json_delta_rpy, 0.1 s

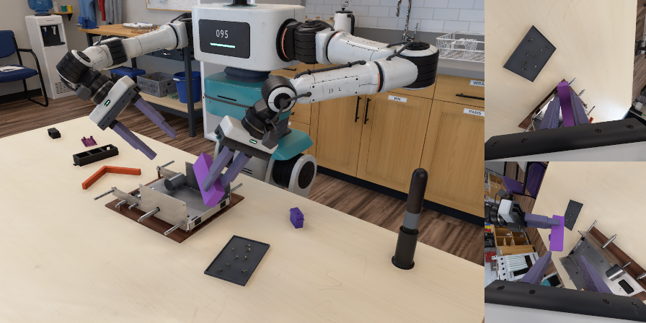R 465 93 220, -42 57 -71, 41 -57 -71, 70. L 448 253 152, 33 -44 -84, 81 -33 49, 24. Base. Camera 990 831 577, -67 -61 -42, -67 75 -1

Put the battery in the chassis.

{"right": {"position": {"x": -0.6, "y": 0.0, "z": -0.5}, "rotation": {"roll": 0.0, "pitch": 0.1, "yaw": -0.3}}, "left": {"position": {"x": 4.3, "y": -19.5, "z": 6.0}, "rotation": {"roll": 0.4, "pitch": -4.3, "yaw": -4.4}, "grip": 0.10}}
